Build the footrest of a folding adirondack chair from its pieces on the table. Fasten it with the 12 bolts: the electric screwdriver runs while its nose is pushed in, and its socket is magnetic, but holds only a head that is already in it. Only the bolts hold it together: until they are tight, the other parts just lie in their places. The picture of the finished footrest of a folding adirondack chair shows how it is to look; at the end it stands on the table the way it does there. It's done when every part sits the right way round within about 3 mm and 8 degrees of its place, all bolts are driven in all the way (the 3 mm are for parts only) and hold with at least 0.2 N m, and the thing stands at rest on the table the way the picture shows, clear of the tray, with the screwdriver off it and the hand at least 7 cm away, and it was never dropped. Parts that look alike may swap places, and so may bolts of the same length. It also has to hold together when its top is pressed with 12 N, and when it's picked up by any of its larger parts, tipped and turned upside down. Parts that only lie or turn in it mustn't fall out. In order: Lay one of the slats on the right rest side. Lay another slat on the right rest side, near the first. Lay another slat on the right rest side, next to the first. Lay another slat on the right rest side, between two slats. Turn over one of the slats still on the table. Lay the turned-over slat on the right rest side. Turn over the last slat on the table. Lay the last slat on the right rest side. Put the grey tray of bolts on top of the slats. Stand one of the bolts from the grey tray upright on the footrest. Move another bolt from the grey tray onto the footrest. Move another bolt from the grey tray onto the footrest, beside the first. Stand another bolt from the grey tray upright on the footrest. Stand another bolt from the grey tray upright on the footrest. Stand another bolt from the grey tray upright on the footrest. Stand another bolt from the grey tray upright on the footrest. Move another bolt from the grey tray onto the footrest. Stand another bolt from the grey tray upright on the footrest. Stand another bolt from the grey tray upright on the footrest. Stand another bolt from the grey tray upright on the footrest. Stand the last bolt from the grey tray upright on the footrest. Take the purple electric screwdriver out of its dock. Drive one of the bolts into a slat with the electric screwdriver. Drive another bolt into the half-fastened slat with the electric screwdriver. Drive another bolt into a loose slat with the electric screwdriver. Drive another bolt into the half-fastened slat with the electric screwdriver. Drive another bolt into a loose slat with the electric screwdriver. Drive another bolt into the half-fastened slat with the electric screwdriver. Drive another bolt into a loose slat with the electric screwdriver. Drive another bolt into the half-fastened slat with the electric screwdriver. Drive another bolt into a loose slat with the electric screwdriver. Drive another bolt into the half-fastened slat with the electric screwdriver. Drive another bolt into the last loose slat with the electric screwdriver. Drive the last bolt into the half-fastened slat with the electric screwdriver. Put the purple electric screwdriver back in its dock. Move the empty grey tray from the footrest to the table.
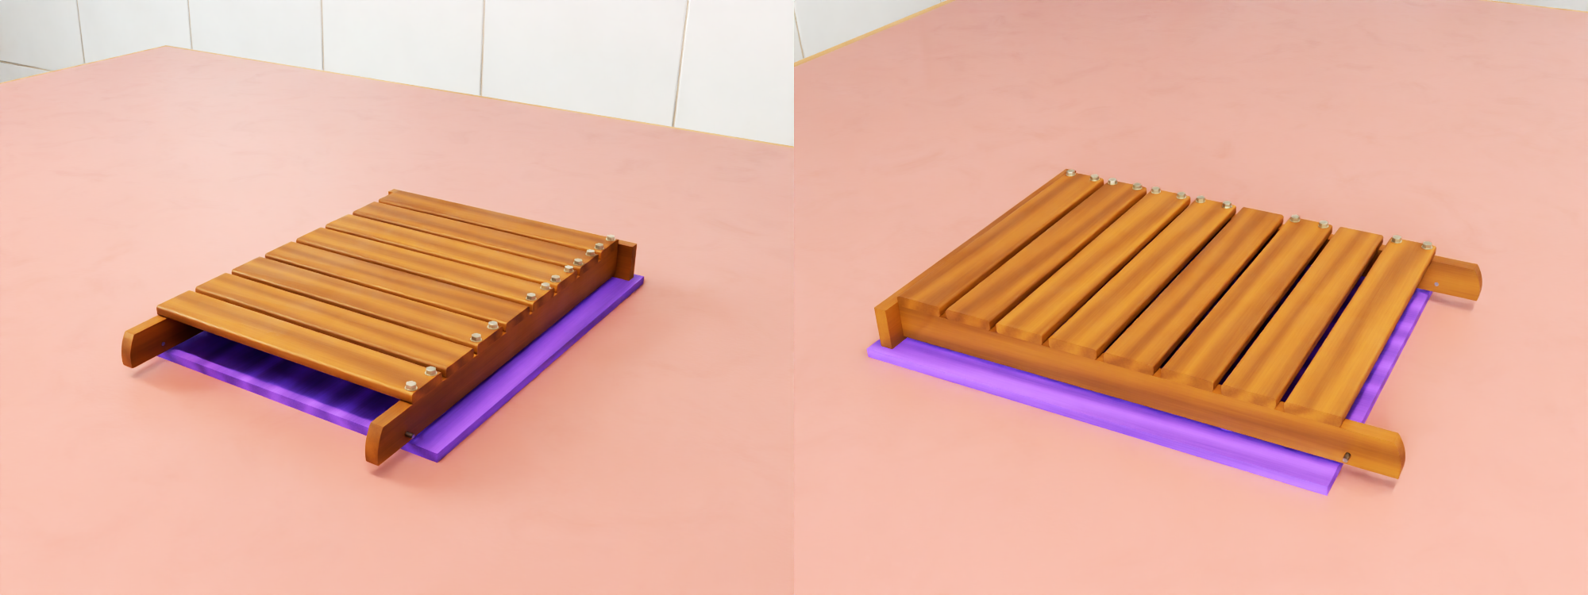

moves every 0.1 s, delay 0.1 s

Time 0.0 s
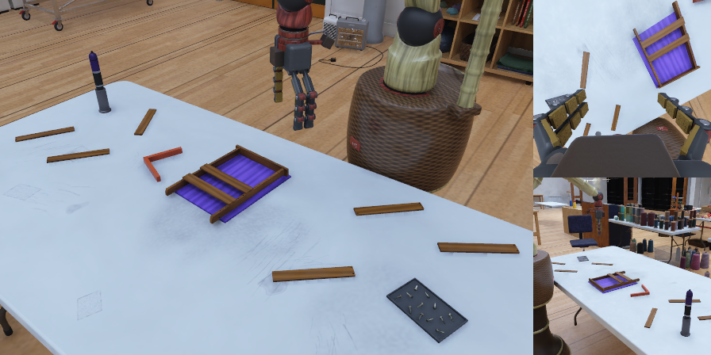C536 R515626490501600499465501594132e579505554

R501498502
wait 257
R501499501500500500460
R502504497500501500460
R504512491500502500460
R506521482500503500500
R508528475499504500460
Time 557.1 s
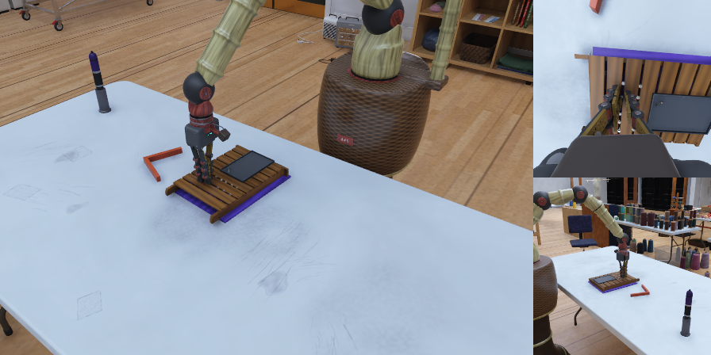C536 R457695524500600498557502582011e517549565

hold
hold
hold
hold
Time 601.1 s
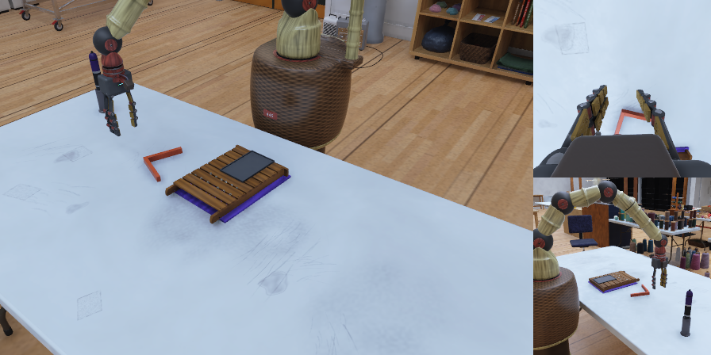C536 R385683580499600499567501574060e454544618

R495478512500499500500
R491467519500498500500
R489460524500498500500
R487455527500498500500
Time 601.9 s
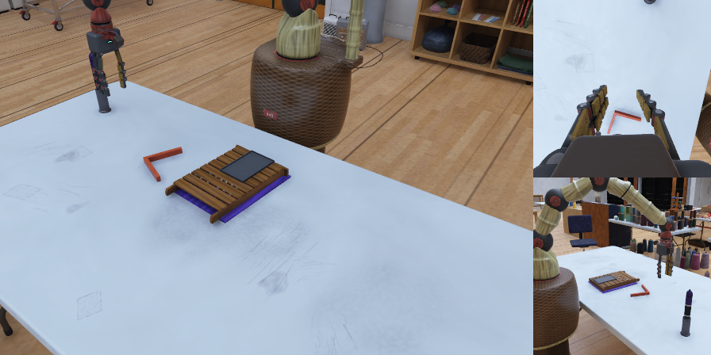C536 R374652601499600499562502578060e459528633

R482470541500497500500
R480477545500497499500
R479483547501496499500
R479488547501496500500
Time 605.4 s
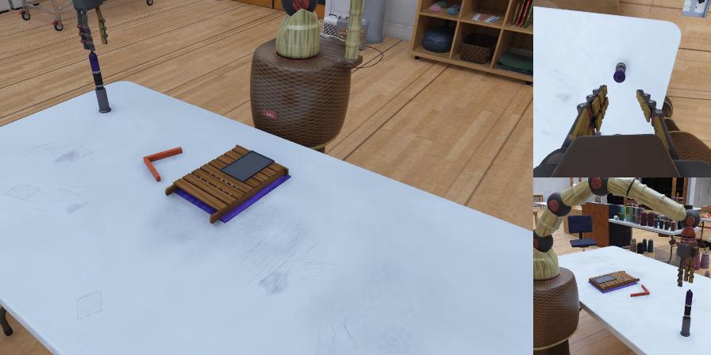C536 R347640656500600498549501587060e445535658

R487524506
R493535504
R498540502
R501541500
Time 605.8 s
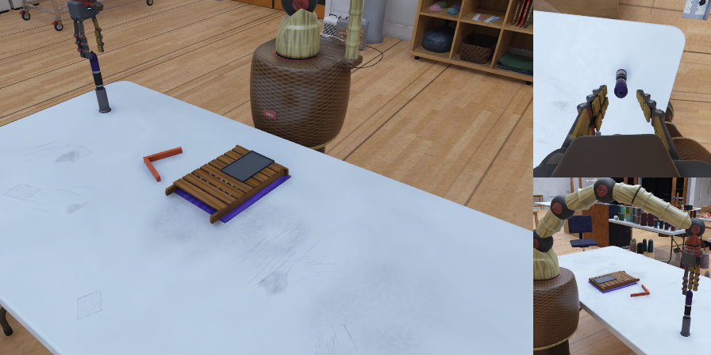C536 R342652658500600499550501587060e438544659

R502539499
R502536499
R500526500
R501518500
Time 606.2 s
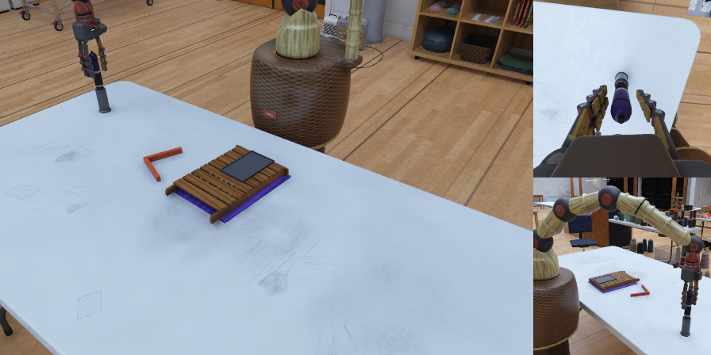C536 R342669658500600499549501587060e434552659

R501511500
R503507500
R502502500
hold
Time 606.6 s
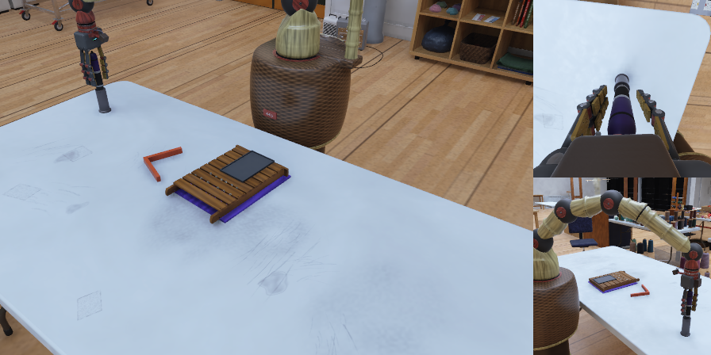C536 R342675658499600499549501587060e434554659

R501498500500500500460
R501498500500500500460
R502498501500500500460
hold
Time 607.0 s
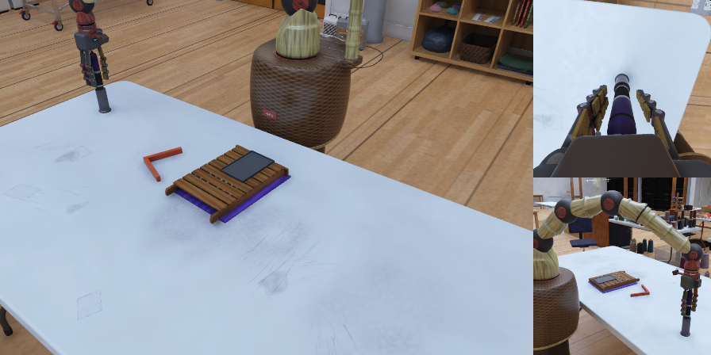C536 R342675658499600499549501587058e433554659

R502497500500500500460
R501497500500500500460
R501498500500500500464
hold
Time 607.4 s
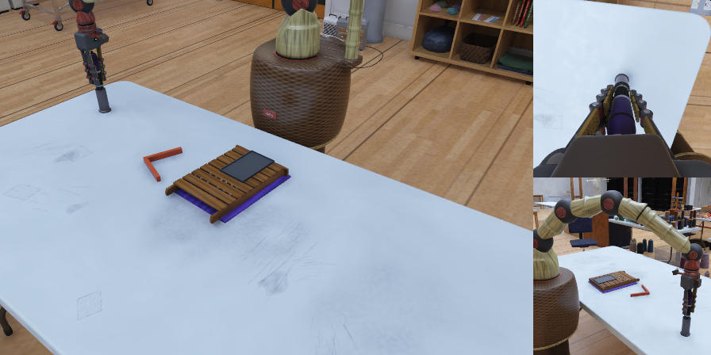C536 R342675658500600499549501587030e433554659

hold
hold
hold
hold
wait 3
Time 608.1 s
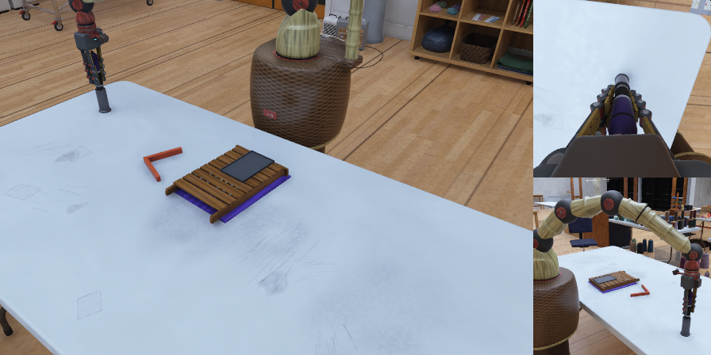C536 R342675658500600499549501587030e433554659

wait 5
R502497500
R502492500
R502485500
R502474500
R502465500
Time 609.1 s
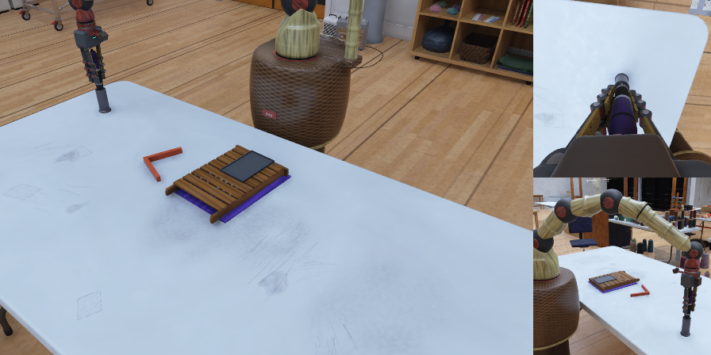C536 R342670658500600499549501587030e435551659

R502457501
R502454501
R502460500500499500500
R506469495500497500500
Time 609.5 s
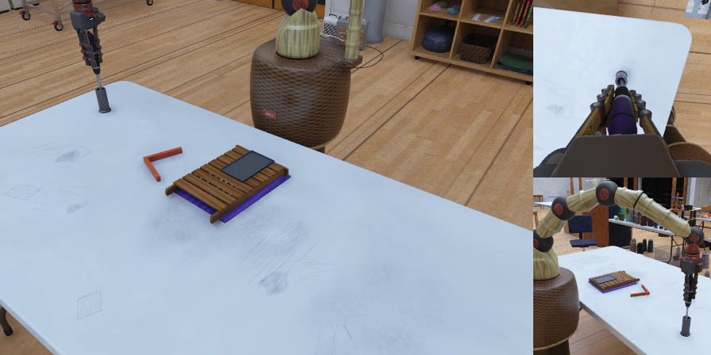C536 R342653658499600499549501587030e439542659

R515479485500492500500
R524485475500486500500
R531489468500482500500
R534492464500480500500
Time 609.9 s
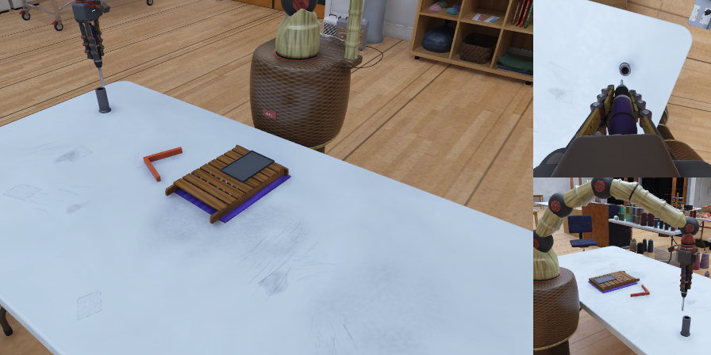C536 R351647648499600499532501595030e447533654

R536495463500480499500
R535497463500480499500
R534497464499480499500
R534497465499480499500
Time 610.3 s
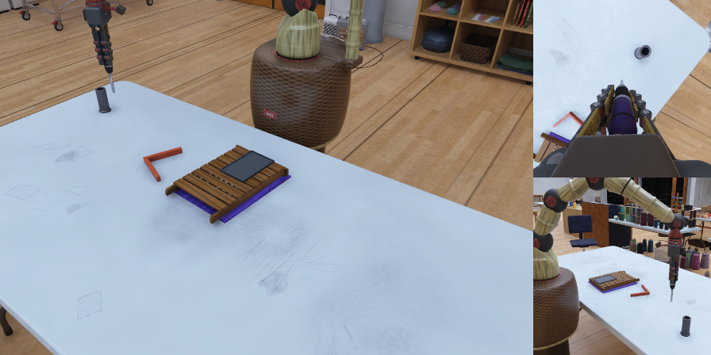C536 R364646634499600500505500600030e454527649

R534496465499479499500
R534496464500479500500
R535496464500480500500
R535497464500480500500
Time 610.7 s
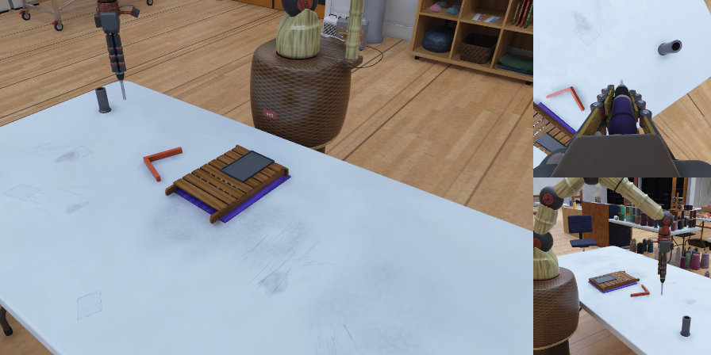C536 R378646618500600500474500597030e463522642

R534497464499480499500
R534498464499480499500
R534499465500480499500
R534499466500479500500
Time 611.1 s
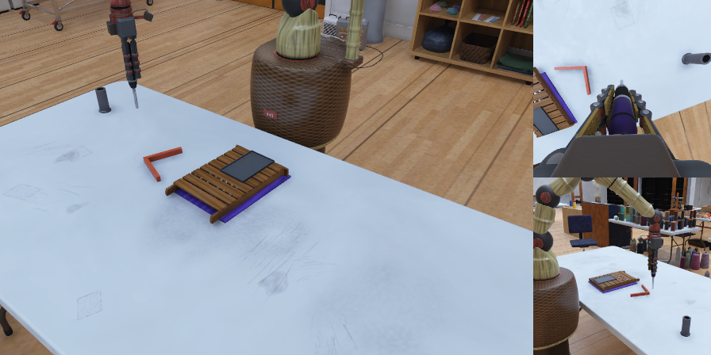C536 R394646601500600500443500582030e473517635

R534498465499479500500
R535498464499480499500
R534498464500480499500
R534498464500480499500
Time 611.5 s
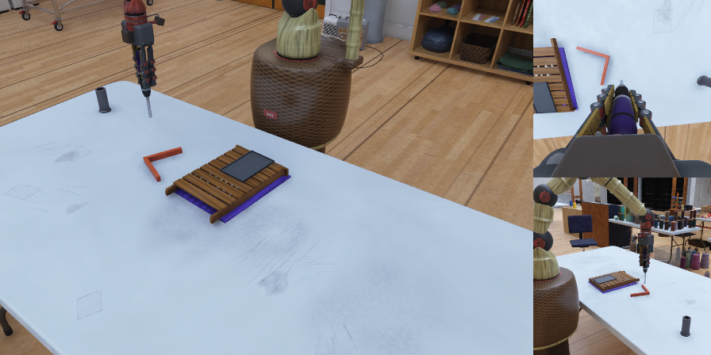C536 R407647587500600500423500563030e479515631

R534496463499480500500
R535496464499479500500
R535496464499479499500
R533497463499480499500
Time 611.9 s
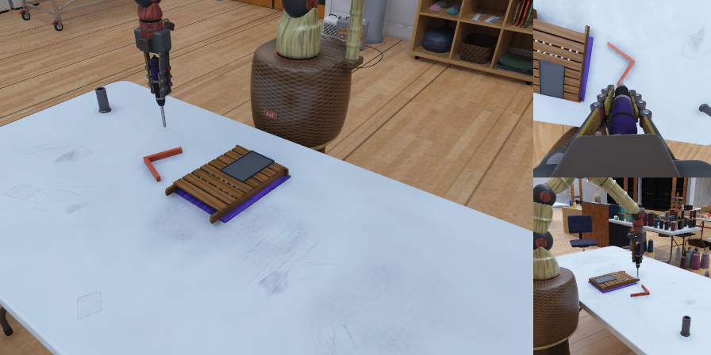C536 R423646568500600501405500533030e487514623

R532497463499480500500
R532498463499480500500
R533498464499480499500
R534498464500479499500
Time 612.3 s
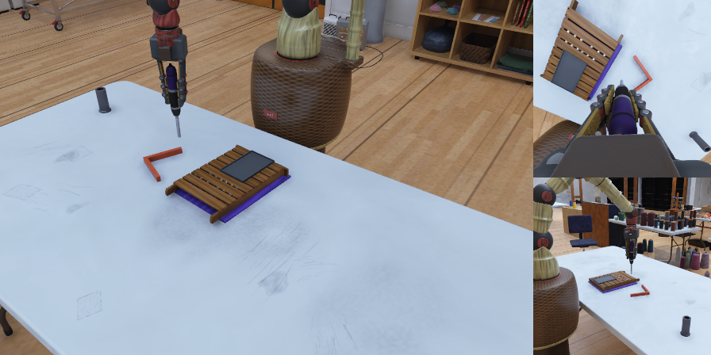C536 R437646552500600501400500503030e492515616

R534498464500479500500
R534498464499480500500
R534498465499480499500
R533498466499480499500
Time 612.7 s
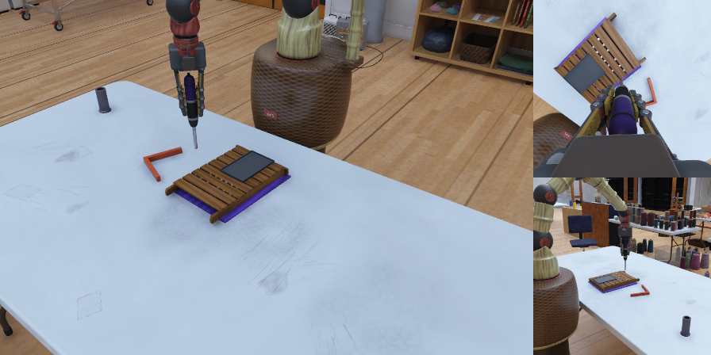C536 R450647537500600501403500475030e497516610

R532497464499480499500
R532498464499480499500
R532500464499480500500
R532504465499480500500
